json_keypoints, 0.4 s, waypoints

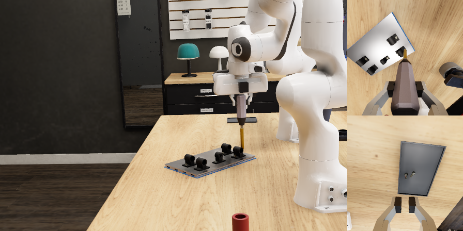R 258 -660 84, 2 2 -100, 13 -99 -1, 12. L 279 -66 221, 0 -1 -100, -97 -24 0, 33. Camera 286 1829 600, 13 -97 -22, -99 -12 -5
{"right": {"points": [255.1, -662.4, 203.5, 255.9, -644.7, 83.8, 260.0, -676.2, 83.4]}, "left": {"points": [278.7, -64.7, 341.1, 253.0, -72.7, 221.2, 304.2, -60.1, 221.0]}}

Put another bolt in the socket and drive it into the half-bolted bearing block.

{"right": {"points": [250.4, -665.4, 152.4, 249.0, -648.9, 32.5, 252.6, -680.4, 32.3]}, "left": {"points": [278.7, -65.0, 342.1, 257.8, -71.8, 222.2, 299.3, -61.5, 222.0]}}
